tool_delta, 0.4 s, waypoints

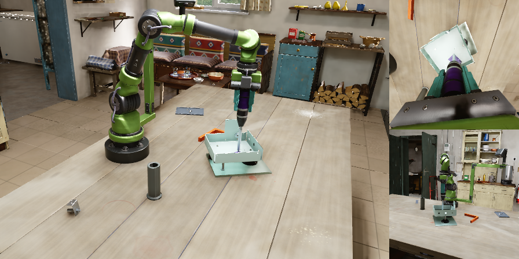R 179 363 1011, 0 100 -2, 99 0 -14, 37. Camera 1361, 2 41 91, 100 -4 0

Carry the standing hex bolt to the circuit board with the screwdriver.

R498500499500500500464
